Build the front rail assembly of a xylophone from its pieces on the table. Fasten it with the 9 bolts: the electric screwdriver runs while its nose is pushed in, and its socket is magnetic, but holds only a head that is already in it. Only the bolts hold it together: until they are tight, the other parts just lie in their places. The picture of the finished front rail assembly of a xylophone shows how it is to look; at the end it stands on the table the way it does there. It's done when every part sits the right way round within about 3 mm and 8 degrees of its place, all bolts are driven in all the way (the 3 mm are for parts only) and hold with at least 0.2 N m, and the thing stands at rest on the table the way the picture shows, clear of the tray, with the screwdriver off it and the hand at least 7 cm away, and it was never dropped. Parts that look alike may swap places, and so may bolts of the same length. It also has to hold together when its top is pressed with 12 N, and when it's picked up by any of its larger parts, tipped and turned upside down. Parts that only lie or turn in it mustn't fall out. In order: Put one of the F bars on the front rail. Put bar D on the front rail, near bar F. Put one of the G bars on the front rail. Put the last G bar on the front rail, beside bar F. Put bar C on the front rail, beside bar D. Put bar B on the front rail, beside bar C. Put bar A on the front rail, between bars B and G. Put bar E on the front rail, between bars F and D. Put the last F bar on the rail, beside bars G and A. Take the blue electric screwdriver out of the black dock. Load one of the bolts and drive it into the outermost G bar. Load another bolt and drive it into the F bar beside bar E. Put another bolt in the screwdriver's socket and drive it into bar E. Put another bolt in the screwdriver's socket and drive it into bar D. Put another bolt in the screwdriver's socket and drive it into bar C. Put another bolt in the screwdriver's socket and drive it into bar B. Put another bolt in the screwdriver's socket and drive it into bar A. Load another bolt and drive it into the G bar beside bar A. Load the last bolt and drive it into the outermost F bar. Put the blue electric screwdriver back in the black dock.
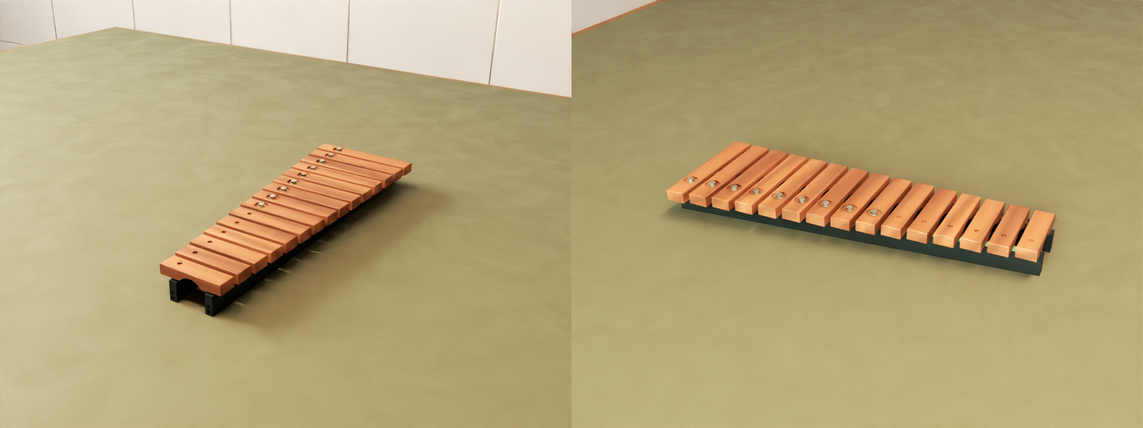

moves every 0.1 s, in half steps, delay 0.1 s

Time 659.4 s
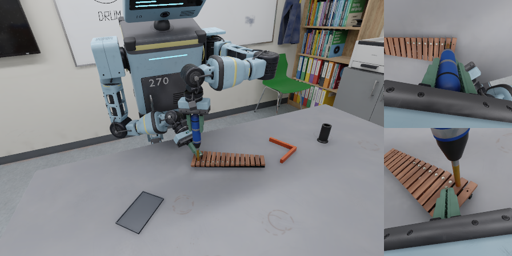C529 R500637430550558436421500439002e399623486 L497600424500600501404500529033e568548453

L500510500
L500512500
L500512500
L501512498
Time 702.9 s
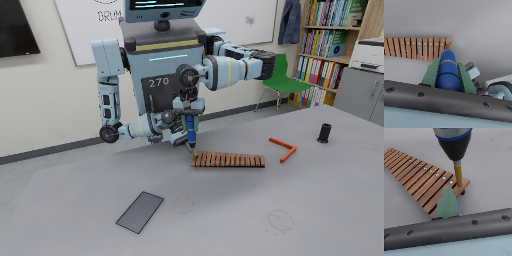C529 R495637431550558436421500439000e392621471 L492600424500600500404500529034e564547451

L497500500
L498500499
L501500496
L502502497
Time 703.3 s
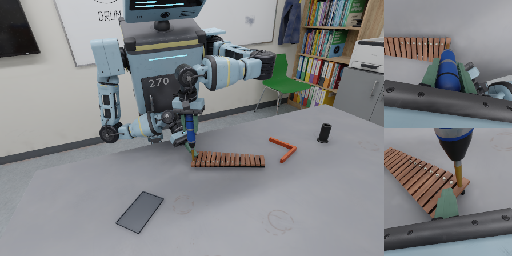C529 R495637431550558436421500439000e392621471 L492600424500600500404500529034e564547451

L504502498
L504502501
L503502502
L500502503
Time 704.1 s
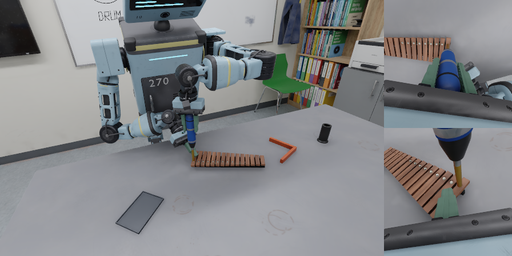C529 R495637431550558436421500439000e392621471 L492600424500600499404500529034e564547451

hold
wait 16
L500500500
L500498500
L502496501
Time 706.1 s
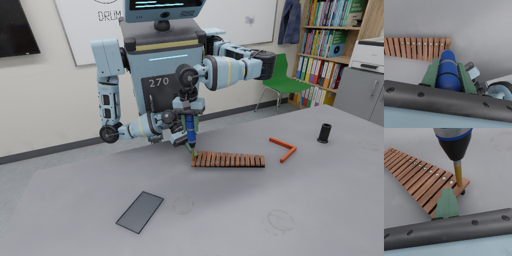C529 R495637431550558436421500439000e392621471 L492600424500600500404500529034e564547451

hold
hold
L500498500
L500500500
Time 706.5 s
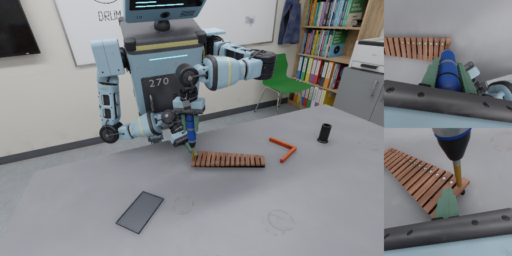C529 R495637431550558436421500439000e392621471 L492600424500600500404500529034e564547451

L499500502
hold
hold
L498500499
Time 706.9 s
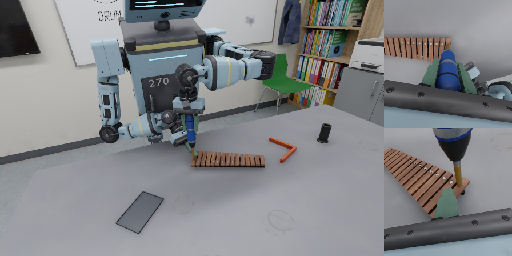C529 R495637431550558436421500439000e392621471 L492600424500600500404500529034e564547451

hold
L500500497
L502500497
L504500498
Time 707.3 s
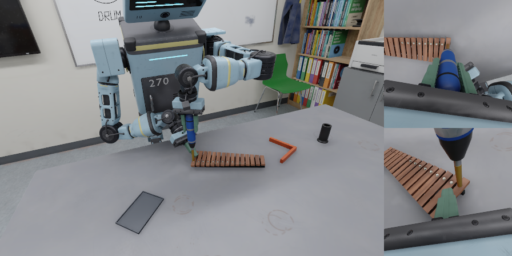C529 R495637431550558436421500439000e392621471 L492600424500600501404500529034e564547451

L503500502
L502500504
L500500503
L499500502
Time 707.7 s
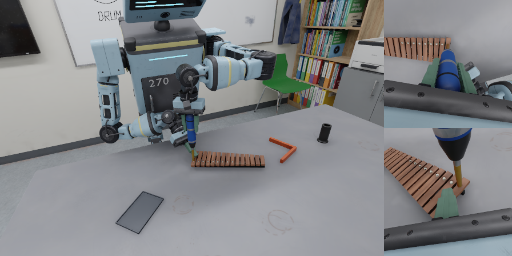C529 R495637431550558436421500439000e392621471 L492600424500600500404500529034e564547451

L497502500
hold
L498502499
L501502498
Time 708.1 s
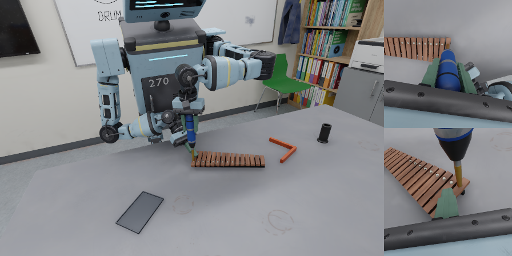C529 R495637431550558436421500439000e392621471 L492600424501600500404501529034e564547451

hold
hold
L502502501
hold
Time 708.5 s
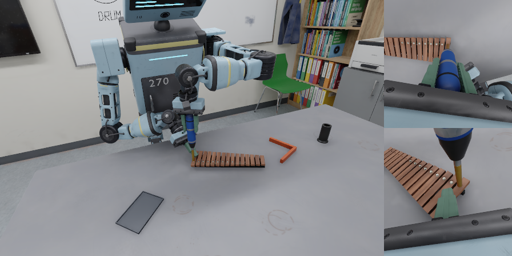C529 R495637431550558436421500439000e392621471 L492600424500600500404500529034e564547451

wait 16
L500500500
L500498500
L500496500
hold
hold
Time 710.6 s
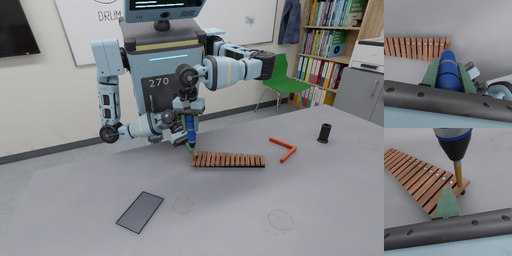C529 R495637431550558436421500439000e392621471 L492600424500600500404500529034e564547451

L500498500
L500500500
hold
L500500497
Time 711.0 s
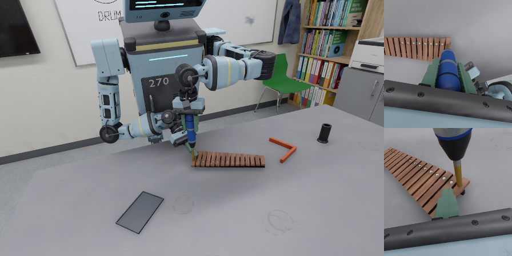C529 R495637431550558436421500439000e392621471 L492600424500600500404500529034e564547451

L501498498
L503498500
L503500502
hold
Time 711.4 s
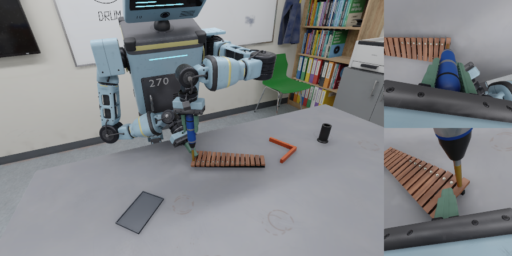C529 R495637431550558436421500439000e392621471 L492600424500600500404500529034e564548451

L500500503
L498500503
L496500502
L497500500
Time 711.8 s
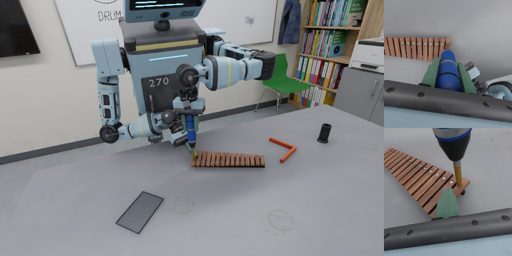C529 R495637431550558436421500439000e392621471 L492600424500600499404500529034e564547451

L500500497
L501500496
L502500497
L503502500
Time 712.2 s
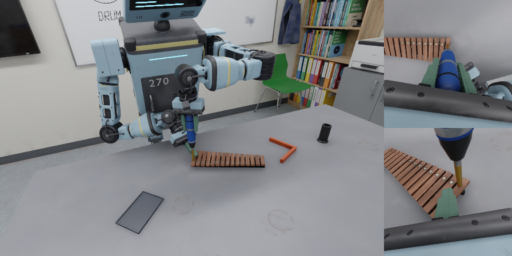C529 R495637431550558436421500439000e392621471 L492600424500600501404500529034e564547451

L503502502
L503502502
L502502501
L500502500
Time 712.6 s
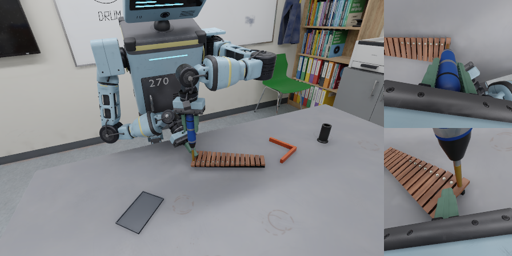C529 R495637431550558436421500439000e392621471 L492600424500600500404500529034e565548451

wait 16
L500500500
hold
L500498500
hold
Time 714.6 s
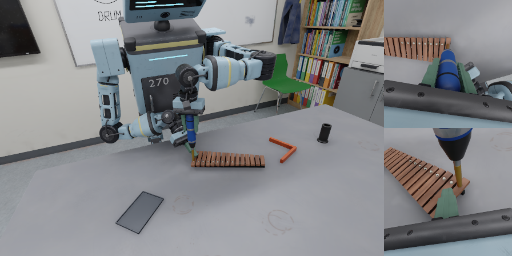C529 R495637431550558436421500439000e392621471 L492600424500600500404500529034e564548451

L500496500
hold
hold
hold
L503500500
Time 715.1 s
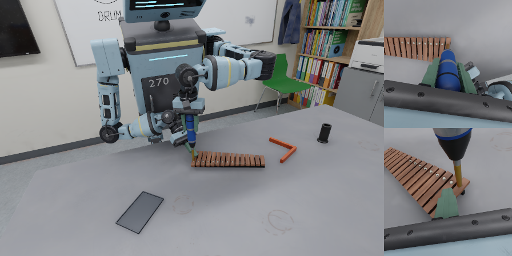C529 R495637431550558436421500439000e392621471 L492600424500600500404500529034e564547451

hold
hold
L500498503
hold
